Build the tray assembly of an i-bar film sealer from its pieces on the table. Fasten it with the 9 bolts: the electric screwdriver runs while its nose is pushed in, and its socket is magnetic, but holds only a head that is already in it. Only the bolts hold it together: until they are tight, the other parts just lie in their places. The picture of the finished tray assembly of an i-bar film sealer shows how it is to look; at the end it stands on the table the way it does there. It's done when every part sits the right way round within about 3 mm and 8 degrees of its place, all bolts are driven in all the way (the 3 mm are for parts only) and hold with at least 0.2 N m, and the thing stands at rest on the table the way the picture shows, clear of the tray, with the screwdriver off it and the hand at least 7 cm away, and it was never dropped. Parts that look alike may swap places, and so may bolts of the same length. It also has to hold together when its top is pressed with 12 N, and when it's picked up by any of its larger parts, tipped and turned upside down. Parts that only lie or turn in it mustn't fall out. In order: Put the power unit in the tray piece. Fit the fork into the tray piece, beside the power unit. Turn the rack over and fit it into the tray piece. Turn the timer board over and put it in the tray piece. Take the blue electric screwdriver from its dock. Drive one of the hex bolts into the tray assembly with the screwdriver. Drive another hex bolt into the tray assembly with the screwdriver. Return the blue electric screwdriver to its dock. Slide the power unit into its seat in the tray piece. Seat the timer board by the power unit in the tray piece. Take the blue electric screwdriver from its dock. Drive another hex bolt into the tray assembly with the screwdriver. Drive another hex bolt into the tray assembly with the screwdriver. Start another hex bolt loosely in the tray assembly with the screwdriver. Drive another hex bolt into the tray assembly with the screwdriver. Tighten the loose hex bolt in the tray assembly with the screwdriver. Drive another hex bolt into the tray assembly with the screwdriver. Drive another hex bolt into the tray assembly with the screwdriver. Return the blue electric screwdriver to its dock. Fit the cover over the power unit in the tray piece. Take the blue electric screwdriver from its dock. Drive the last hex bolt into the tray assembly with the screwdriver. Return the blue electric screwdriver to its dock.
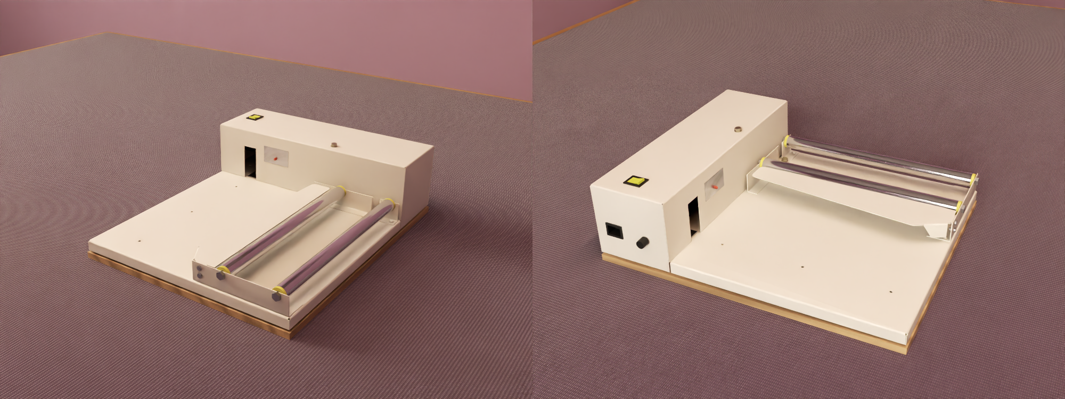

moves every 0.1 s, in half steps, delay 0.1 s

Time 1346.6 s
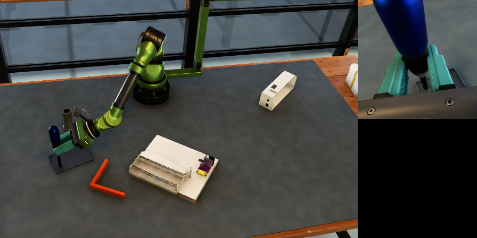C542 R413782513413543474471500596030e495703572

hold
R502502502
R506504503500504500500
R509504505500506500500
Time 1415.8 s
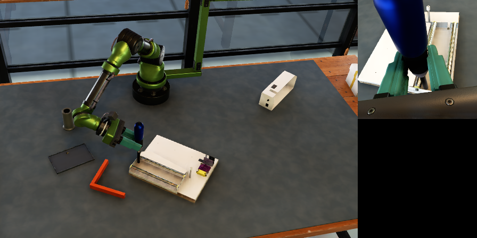C542 R489780520590541487486499401030e475706573

hold
hold
R502508500
hold
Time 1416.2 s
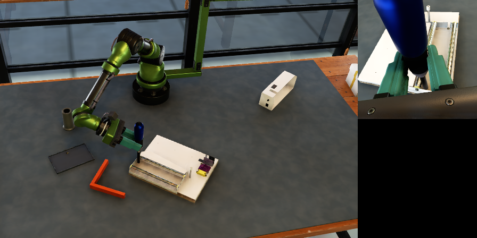C542 R489780520590541487486499401030e475707573

hold
hold
R500506500
hold
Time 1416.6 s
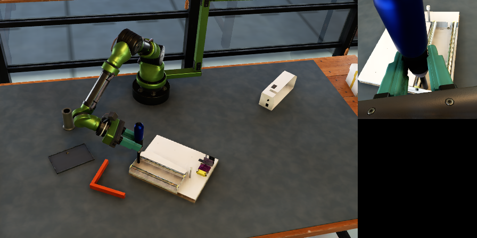C542 R489780520590541487486500401030e475707573

hold
hold
hold
hold
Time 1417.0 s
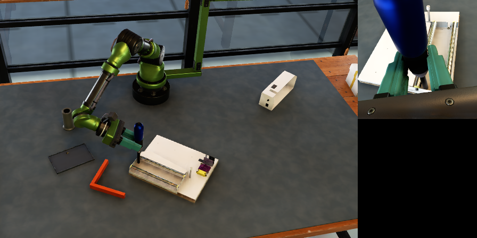C542 R489780520590541487486500401030e475707573

hold
R502506502
hold
hold
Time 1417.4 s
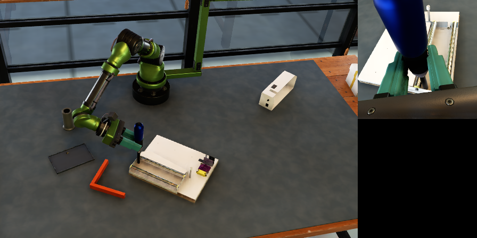C542 R489780520590541487486499401030e475707573

R502502500
R502500500
R502498500
hold
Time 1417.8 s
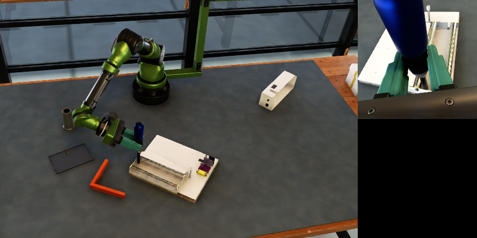C542 R489780520590541487486499401030e475706573

R502500500
hold
hold
hold
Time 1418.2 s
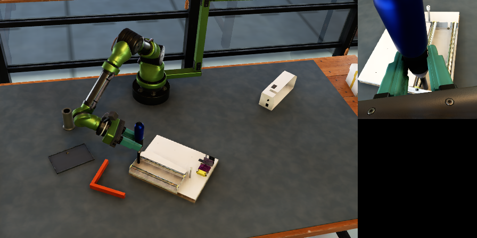C542 R489780520590541487486499401030e475706573

hold
hold
hold
hold
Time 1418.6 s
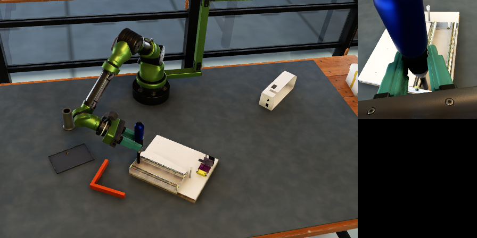C542 R489780520590541487486499401030e475706573

R500504500
R500506502
R500508502
R500508502
